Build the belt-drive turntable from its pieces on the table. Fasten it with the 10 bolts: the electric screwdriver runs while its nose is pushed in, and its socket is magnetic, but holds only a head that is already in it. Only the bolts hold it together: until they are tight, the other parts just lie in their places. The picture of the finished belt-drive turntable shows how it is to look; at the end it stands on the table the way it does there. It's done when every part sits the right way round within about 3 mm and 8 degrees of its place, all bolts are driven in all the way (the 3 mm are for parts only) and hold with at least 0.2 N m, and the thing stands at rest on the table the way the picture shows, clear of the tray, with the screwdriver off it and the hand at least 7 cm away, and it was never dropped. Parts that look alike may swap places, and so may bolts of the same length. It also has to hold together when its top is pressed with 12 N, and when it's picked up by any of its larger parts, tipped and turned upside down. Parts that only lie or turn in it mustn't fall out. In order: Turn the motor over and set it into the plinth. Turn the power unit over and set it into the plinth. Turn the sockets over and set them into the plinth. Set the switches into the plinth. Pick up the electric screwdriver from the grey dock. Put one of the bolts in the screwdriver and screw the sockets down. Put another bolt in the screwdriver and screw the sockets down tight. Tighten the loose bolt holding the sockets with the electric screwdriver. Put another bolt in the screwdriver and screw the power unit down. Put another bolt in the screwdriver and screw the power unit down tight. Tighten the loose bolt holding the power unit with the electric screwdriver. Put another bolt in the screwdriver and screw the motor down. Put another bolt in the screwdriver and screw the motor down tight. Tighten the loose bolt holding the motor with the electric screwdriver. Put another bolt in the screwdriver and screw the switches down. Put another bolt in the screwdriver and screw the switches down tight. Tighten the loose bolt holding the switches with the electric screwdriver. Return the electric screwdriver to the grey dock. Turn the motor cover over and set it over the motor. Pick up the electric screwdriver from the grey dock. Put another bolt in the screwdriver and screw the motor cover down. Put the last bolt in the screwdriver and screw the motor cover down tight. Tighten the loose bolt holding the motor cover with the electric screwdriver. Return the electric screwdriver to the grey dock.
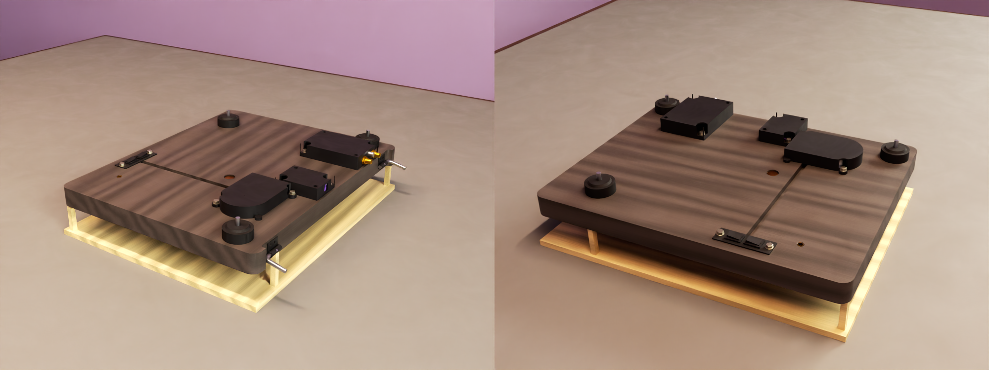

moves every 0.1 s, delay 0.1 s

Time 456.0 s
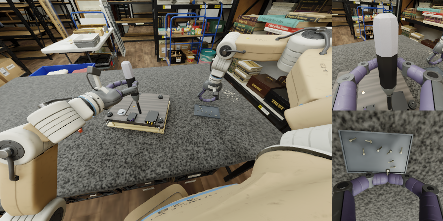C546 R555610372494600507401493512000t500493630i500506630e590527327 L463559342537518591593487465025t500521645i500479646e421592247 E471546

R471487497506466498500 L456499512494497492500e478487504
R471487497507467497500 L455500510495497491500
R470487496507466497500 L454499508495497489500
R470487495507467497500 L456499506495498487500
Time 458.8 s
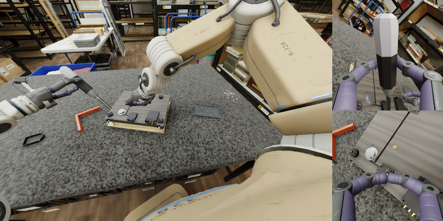C546 R459592346455580539585526545000t500493630i500506630e543509327 L410564350548506587560425472025t500521645i500479646e398580246 E471546

R471501478519467495500
R471501478519468495500
R474504484515475497500
R477506491510482498500
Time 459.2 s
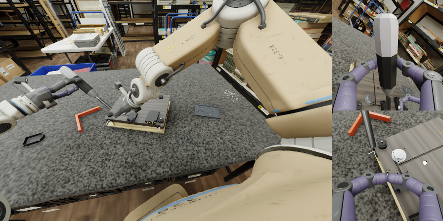C546 R447593338444574537559505580000t500493630i500506630e534509324 L410564350548506587560425472025t500521645i500479646e398580246 E471546

R482507499505490499500
R488506503
R495504502
hold
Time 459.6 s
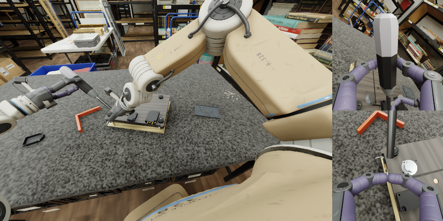C546 R438597336440573534544495590000t500493630i500506630e528513324 L410564350548506587560425472025t500521645i500479646e398580246 E471546

hold
hold
hold
R501498499501500500500
hold
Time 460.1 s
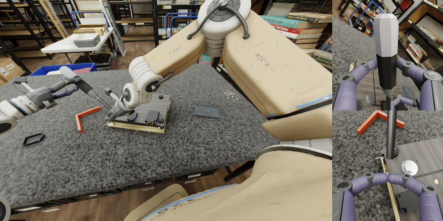C546 R438597337440572534545495589000t500493630i500506630e528513324 L410564350548506587560425472025t500521645i500479646e398580246 E471546

hold
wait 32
R500498501
R499497502
R498495501
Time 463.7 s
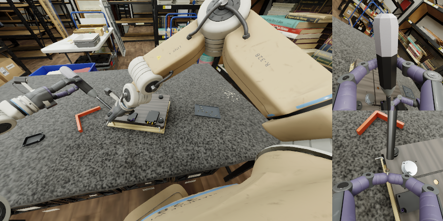C546 R438597337440572534544495589000t500493630i500506630e528513324 L410564350548506587560425472025t500521645i500479646e398580246 E471546

R498494502
R498494502
R498494501
R499496500
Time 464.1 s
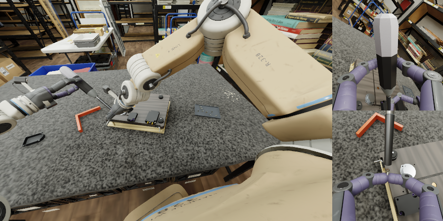C546 R437596338440572534545495589000t500493630i500506630e527513323 L410564350548506587560425472025t500521645i500479646e398580246 E471546

R500497500
hold
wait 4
Rt500503498 Lt500471486
Rt500505497i500493496
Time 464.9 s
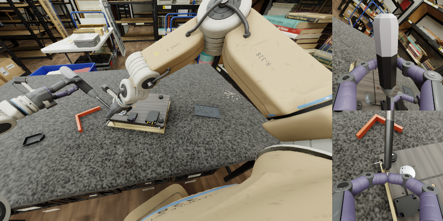C546 R436595338440572534544495589000t500493630i500506630e527512323 L410564350548506587560425472025t500521645i500479646e398580246 E471546

Rt500507495i500489493
hold
Rt500507495
hold
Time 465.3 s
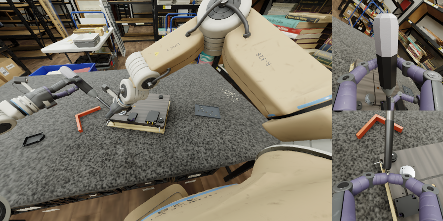C546 R436595338440572534544495589000t500493629i500506630e527512323 L410564350548506587560425472025t500521645i500479646e398580246 E471546

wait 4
R501498499502502499500
R501498499503504499500
R500498498504505498500
R500498499506506497500
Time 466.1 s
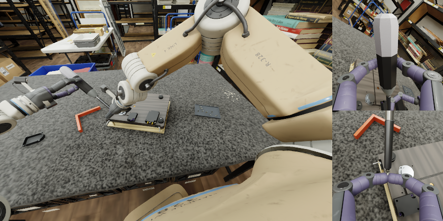C546 R436595338442572537547492588000t500493629i500506630e525512322 L410564350548506587560425472025t500521645i500479646e398580246 E471546

R500498499507507497500
R500498498508508497500
R500497498508508497500
R500497499508507497500
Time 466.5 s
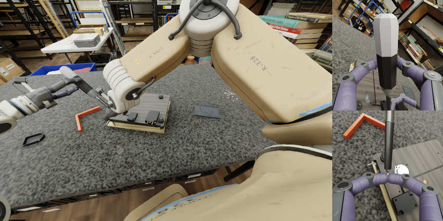C546 R436594339451570552556480580000t500493629i500506630e517511316 L410564350548506587560425472025t500521645i500479646e398580246 E471546

R501498499506506498500e483509490
R501499500504505499500
R501499500501501500500
R501498500499498500500
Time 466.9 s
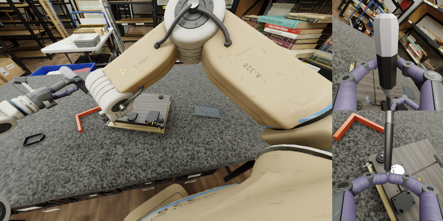C546 R436595339457567560561473574000t500493629i500506630e510513311 L410564350548506587560425472025t500521645i500479646e398580246 E471546

R502498500497496501500
R502498499495495502500
R502499499495495502500
R501499500495495502500
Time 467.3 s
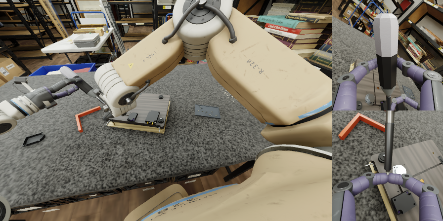C546 R436594339452569554557478579000t500493629i500506630e514512314 L410564350548506587560425472025t500521645i500479646e398580246 E471546

R501498500495495502500
R502498500495495503500
R502498500495495503500
R501498500495495502500
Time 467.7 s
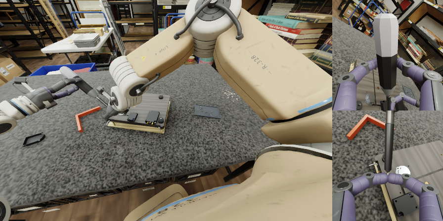C546 R436594339447571546552485584000t500493629i500506630e520512319 L410564350548506587560425472025t500521645i500479646e398580246 E471546

R501498500495495502500
R501498500495495502500
R502498500495495502500
R502498500495495503500
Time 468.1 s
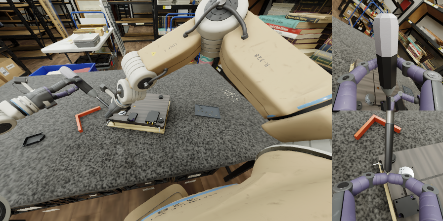C546 R435594339441572536545493589000t500493629i500506630e526513323 L410564350548506587560425472025t500521645i500479646e398580246 E471546

R501499499495495503500
R501499499495495502500
R501498500495495502500
R501498500495495502500
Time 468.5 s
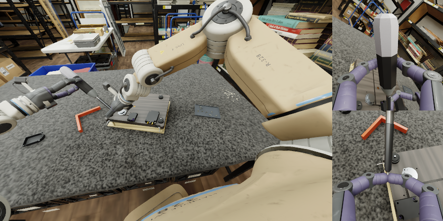C546 R436594338436573526539502592000t500493629i500506630e531515326 L410564350548506587560425472025t500521645i500479646e398580246 E471546

R501498500495495502500
R501498500495495502500
R501498499495495503500
R501498499496495503500
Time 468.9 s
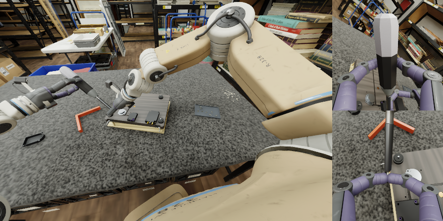C546 R435594338432572515532510594000t500493629i500506630e535518329 L410564350548506587560425472025t500521645i500479646e398580246 E471546

R501498499496496502500
R501498500497497501500
hold
hold
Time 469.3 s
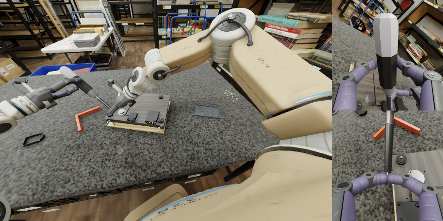C546 R436594338430571508526515595000t500493629i500506630e538520330 L410564350548506587560425472025t500521645i500479646e398580246 E471546

hold
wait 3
R501498499499499501500
R501498499498498501500
R501499500497497501500
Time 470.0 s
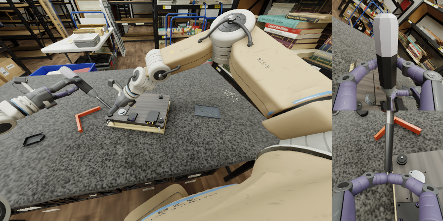C546 R436594338429570507525516595000t500493629i500506630e538521331 L410564350548506587560425472025t500521645i500479646e398580246 E471546

R501499500496495502500
R501499500495495502500
R502499499495495502500i500489494 Li500544473
R501499499495495502500
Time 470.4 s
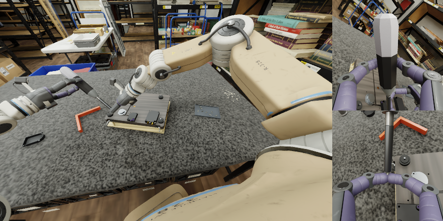C546 R435594338427569497518523596000t500493629i500506630e540523332 L410564350548506587560425472025t500521645i500479646e398580246 E471546

R501499500495495502500
R501499499495495502500
R502499499496495502500
R502499499496495502500
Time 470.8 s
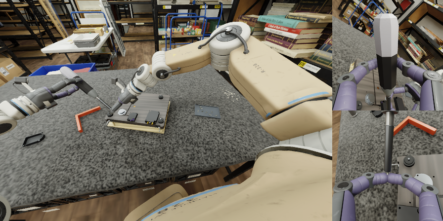C546 R436593338426566487510530595000t500493630i500506630e540526333 L410564350548506587560425472025t500521645i500479646e398580246 E471546

R502499499495495502500
R501499499495495502500
R501499499495495502500
R501499499495495502500
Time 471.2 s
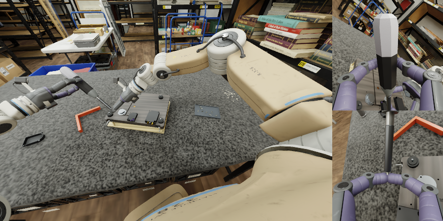C546 R436593337426562476502537593000t500493630i500506630e540530333 L410564350548506587560425472025t500521645i500479646e398580246 E471546

R501499499495495503500
R501499499495495503500
R501499500495496502500
R501499499495496502500
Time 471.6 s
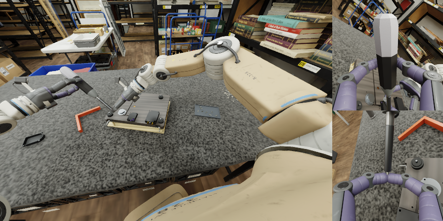C546 R436593337426558466493544590000t500493630i500506630e539534333 L410564350548506587560425472025t500521645i500479646e398580246 E471546

R501499499496495502500
R501499499496495502500
R501499499495495502500
R502499499496496502500
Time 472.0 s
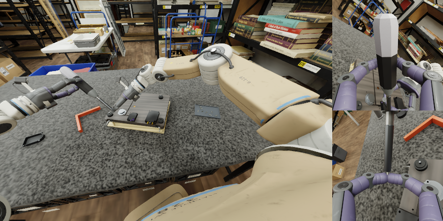C546 R436593337427553457486550585000t500493630i500506630e536538333 L410564350548506587560425472025t500521645i500479646e398580246 E471546

R502499499497497502500
hold
hold
hold
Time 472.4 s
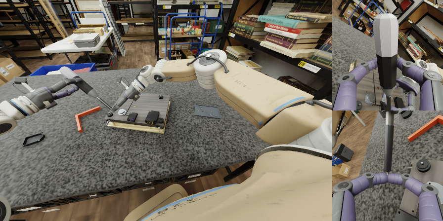C546 R436593337428550452481553583000t500493630i500506630e533542332 L410564350548506587560425472025t500521645i500479646e398580246 E471546

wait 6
R501499498t500504497i500494497
Rt500501500i500499500
R501498498t500498500i500502500
Rt500496500i500504500
hold
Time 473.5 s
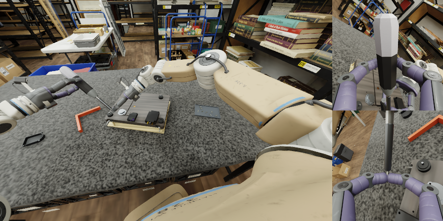C546 R436593337428550452481553583000t500492630i500507631e533542332 L410564350548506587560425472025t500521645i500479646e398580246 E471546

Ri500503500
R502499498t500499500i500502500
R503500498
R503501498
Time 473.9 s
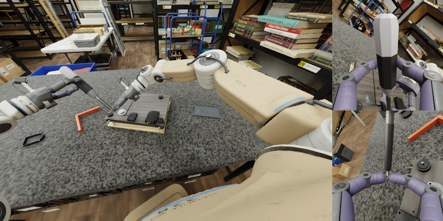C546 R436593337428550452481553583004t500489630i500510631e533542332 L410564350548506587560425472025t500521645i500479646e398580246 E471546

R504501497
R504501497
R504502496
R505503495
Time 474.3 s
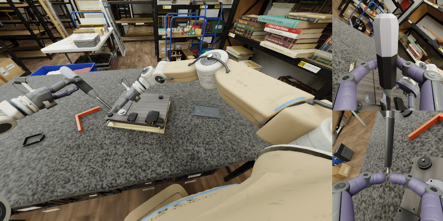C546 R437594336428550452481553583005t500489630i500511631e535542332 L410564350548506587560425472025t500521645i500479646e398580246 E471546

R505503495
R504502496
hold
hold
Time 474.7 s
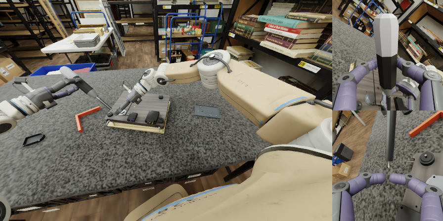C546 R439596335427550452481553583005t500489630i500511631e537542333 L410564350548506587560425472025t500521645i500479646e398580246 E471546

hold
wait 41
R505496502
R510492505
R518488510 L505497499500500502500
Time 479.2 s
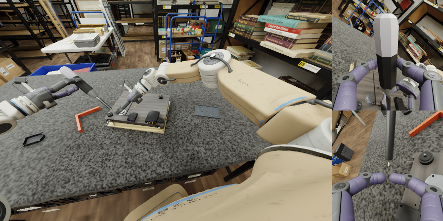C546 R440595336428550452481553583005t500489630i500511631e537542333 L410564350548506587560425472025t500521645i500479646e398580246 E471546

R526486514500501499500 L511497501501500505500
R535491513502506496500 L519496503502499508500
R541499509503511493500 L525495504502499511500
R545503507504514491500 L531494504503499514500
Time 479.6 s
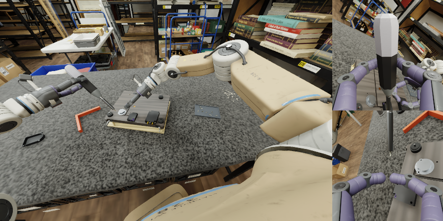C546 R452592342426553458489552585005t500489630i500511631e548537335 L416564351547509588567431471025t500521645i500479646e400581246 E471546

R545505507505515490500 L534493505504498515500
R546506506505515489500 L538493505505498516500
R546506505505515489500 L542493504505499516500
R546507506504516489500 L544493502506500516500
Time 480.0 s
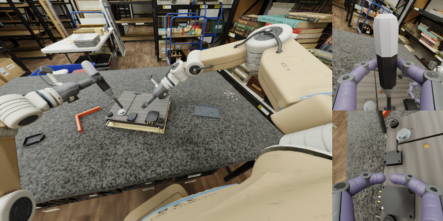C546 R472595346428566480517545588005t500489630i500511631e568527334 L431563354542514590582451470025t500521645i500479646e407584249 E471546

R544506506503515489500e532497491 L544492500506500515500
R543506506502515489500 L544494499506501513500
R542506507502515488500e524503491 L544495497507502512500
R541506507501515488500 L544496495507503511500
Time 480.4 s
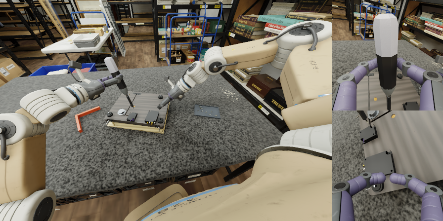C546 R491599350437577499544537582005t500489630i500511631e584525329 L450560355539515591590473465025t500521645i500479646e416587250 E471546

R542506507500516488500 L544497493506503510500
R543506507499516488500e515502493 L543496492506504509500e514502498
R544507507499516488500 L541498492506504508500i500544473
R545507507499516488500 L530503494505503506500
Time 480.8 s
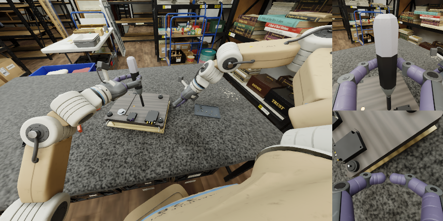C546 R511603354452587512568528568005t500489630i500511631e594526324 L469560352542513590591491459025t500521645i500479646e423590251 E471546

R544507506498516488500 L514510496
R542507507497516488500e506505497 L503510497
R543507508496516488500 L500508498
R544507507494516489500 L500503498
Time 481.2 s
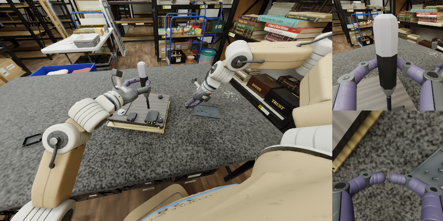C546 R531607357471594518586517549005t500489630i500511631e600528321 L475564351543512590590496457025t500521645i500479646e426592248 E471546

R544506507494516489500
R543506507494516489500 L500498498
R543507508494516490500
R542508508495516490500
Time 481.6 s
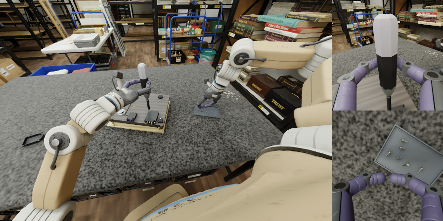C546 R551611361489598514596507525005t500489630i500511631e602529320 L475565351543512590590496457025t500521645i500479646e426593248 E471546

R539509507495514490500 L499498498501500501500
R527512505496510493500
R512515502499505496500 L500497499500500500500
R503514500 L500497499
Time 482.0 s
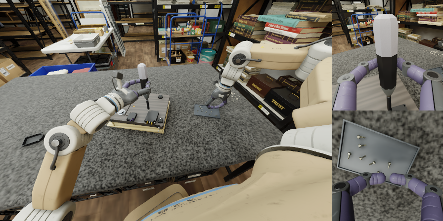C546 R566617364502600508600497508005t500489630i500511631e601530320 L475565351543512590590497457025t500521645i500479646e426593247 E471546

R500510499
R499505499
R499500499
hold
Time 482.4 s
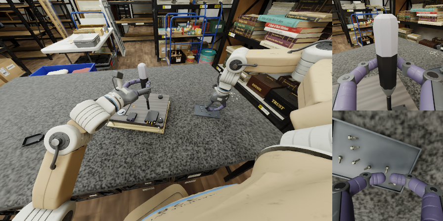C546 R566622364503600508600496507005t500489630i500511631e600532321 L475565351543512590590496457025t500521645i500479646e426593248 E471546

hold
hold
hold
hold
hold
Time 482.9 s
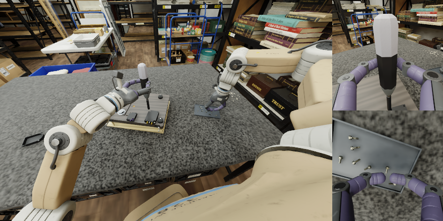C546 R566622364503600508600496507005t500489630i500511631e600532321 L475565351543512590590496457025t500521645i500479646e426593248 E471546

hold
hold
hold
hold
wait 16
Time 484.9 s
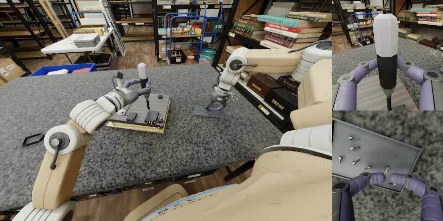C546 R566622364503600508600496507005t500489630i500511631e600532321 L475565351543512590590496457025t500521645i500479646e426593248 E471546

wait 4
L500499498
L501502499
L501504499
L501504499
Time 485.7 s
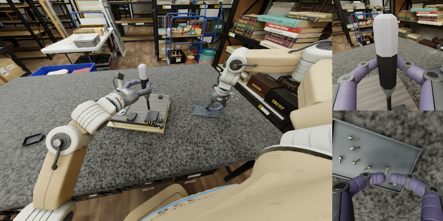C546 R566622364503600508600496507005t500489630i500511631e600532321 L476566351543512590590496457025t500521645i500479646e426593247 E471546

L500504499
hold
hold
hold
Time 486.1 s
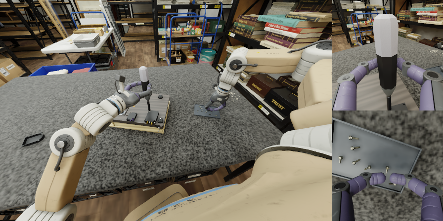C546 R566622364503600508600496507005t500489630i500511631e600532321 L476568352543512590590496457025t500521645i500479646e426594246 E471546

hold
hold
hold
hold
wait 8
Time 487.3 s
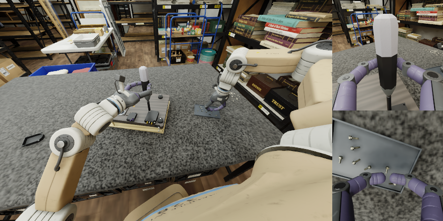C546 R566622364503600508600496507005t500489630i500511631e600532321 L476568352543512590590496457025t500521645i500479646e426594246 E471546

hold
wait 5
L500499499
hold
L500499498
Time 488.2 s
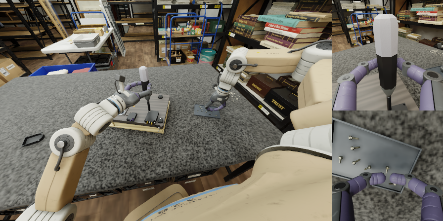C546 R566622364503600508600496507005t500489630i500511631e600532321 L476568352543512590590496457025t500521645i500479646e426594246 E471546

hold
L499499498
hold
L499499499
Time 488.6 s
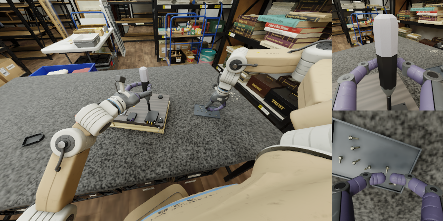C546 R566622364503600508600496507005t500489630i500511631e600532321 L476569352543512590590496457025t500521645i500479646e427594246 E471546

L499499499i500544472
L499499498
L498499497t500471486
L497499497
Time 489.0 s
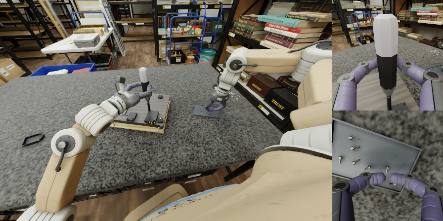C546 R566622364503600508600496507005t500489630i500511631e600532321 L475569352543512590590496457025t500521645i500479646e426594246 E471546

L497500497
hold
L499500498
hold
